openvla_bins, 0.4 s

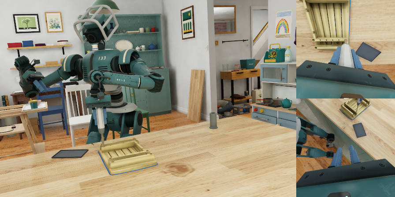R -577 -49 1458, 64 75 -14, -24 3 -97, 24. L -218 107 1210, 8 98 16, -99 9 -10, 30. Base. Camera 447, -8 -98 -16

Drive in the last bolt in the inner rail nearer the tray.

128 128 128 128 128 128 55 128 130 129 128 128 128 0 128 128 128
